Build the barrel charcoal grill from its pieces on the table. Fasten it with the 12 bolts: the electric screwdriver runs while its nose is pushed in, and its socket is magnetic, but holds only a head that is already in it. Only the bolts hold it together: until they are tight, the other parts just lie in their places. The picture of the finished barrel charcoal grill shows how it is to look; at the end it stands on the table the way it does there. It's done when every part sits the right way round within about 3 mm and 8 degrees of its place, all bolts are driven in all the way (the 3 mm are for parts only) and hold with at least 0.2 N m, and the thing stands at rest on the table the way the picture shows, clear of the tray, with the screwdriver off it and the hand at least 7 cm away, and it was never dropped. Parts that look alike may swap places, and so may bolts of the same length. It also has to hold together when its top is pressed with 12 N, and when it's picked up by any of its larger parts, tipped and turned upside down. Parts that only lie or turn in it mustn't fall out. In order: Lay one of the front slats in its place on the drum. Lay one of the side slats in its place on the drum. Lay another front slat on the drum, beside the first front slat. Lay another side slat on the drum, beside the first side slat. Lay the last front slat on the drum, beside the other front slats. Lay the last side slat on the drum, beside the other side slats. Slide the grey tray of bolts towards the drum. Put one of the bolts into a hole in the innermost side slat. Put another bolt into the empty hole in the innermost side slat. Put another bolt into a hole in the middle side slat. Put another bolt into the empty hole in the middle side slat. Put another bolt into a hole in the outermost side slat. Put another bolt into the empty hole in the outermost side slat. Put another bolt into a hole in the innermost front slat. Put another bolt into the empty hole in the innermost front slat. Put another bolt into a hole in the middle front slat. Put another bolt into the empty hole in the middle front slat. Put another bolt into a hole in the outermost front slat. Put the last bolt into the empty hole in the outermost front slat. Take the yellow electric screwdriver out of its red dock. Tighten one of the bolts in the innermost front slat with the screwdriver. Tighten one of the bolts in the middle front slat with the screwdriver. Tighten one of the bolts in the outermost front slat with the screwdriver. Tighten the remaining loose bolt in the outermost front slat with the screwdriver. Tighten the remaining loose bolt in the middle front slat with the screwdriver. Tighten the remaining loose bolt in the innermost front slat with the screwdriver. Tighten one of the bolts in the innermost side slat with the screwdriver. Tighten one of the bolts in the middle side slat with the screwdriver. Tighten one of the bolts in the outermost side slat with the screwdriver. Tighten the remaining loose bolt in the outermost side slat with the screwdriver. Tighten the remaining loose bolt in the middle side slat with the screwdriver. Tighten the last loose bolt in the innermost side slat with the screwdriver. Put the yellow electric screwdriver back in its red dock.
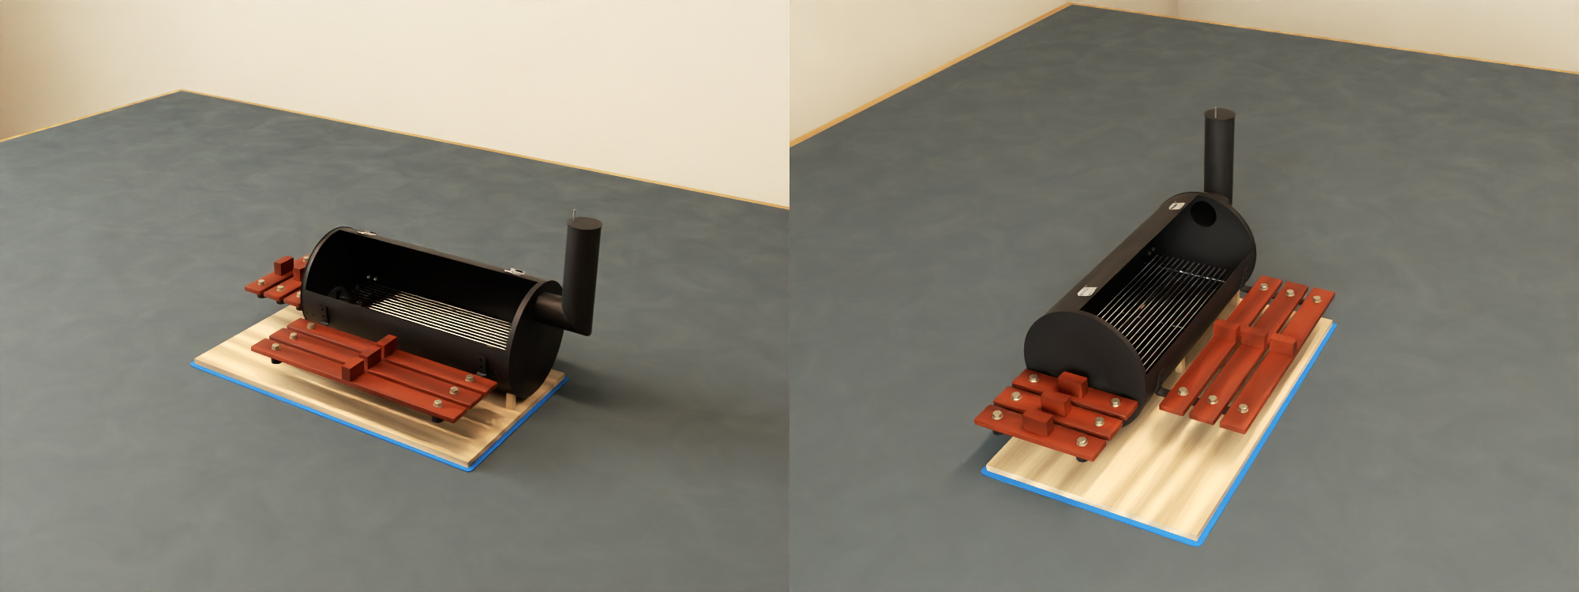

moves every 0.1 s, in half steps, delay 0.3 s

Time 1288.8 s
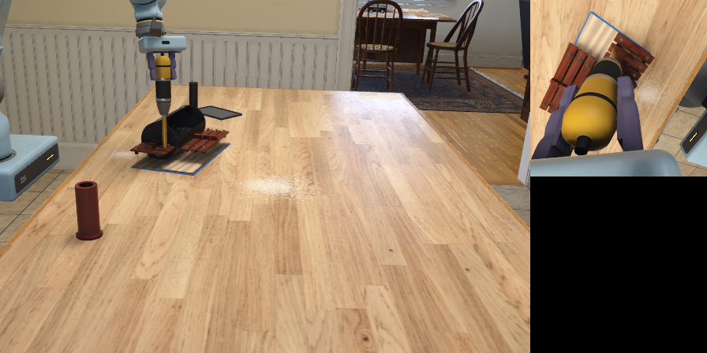C520 R437572602514594470412497452036e356490621

R502512492504500502500
R500512492504500502500
R502510494504500502500
R502510494504500502500
R502512494504500500500
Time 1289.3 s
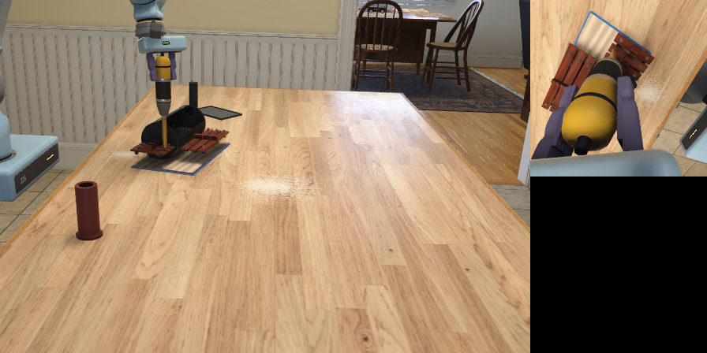C520 R437572600514595473412499452036e356491619

hold
hold
R502510500
hold
hold
